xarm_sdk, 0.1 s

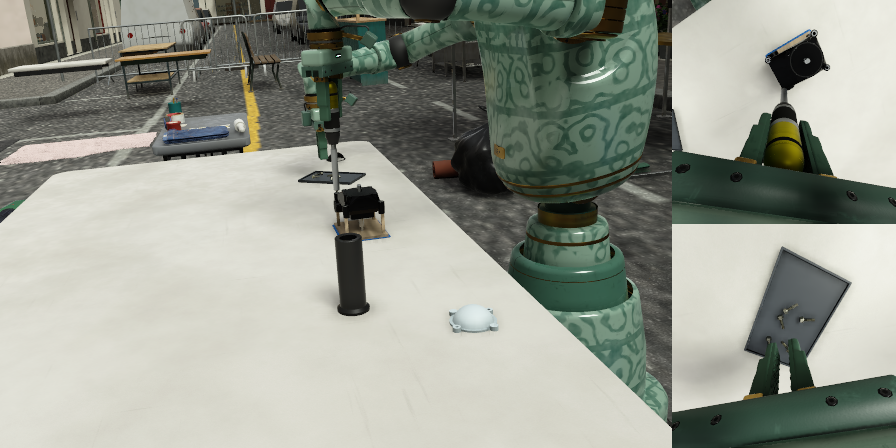R 492 -348 64, 0 0 -100, -4 100 0, 12. L 514 58 229, 1 0 -100, 64 77 1, 31. Base. Camera 680 1366 428, -11 -95 -31, -99 14 -8
right.set_servo_cartesian([492.2, -348.0, 64.4, 179.9, -0.1, -177.7])
right.set_gripper_position(96)
left.set_servo_cartesian([514.3, 58.3, 228.5, 179.5, 0.6, 140.2])
left.set_gripper_position(240)
base.move(0.0, 0.0, 0.0)

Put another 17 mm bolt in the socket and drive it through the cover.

right.set_servo_cartesian([492.6, -348.2, 64.2, 179.9, -0.2, -177.7])
left.set_servo_cartesian([514.0, 57.9, 224.0, 180.1, 0.6, 140.2])
left.set_gripper_position(164)
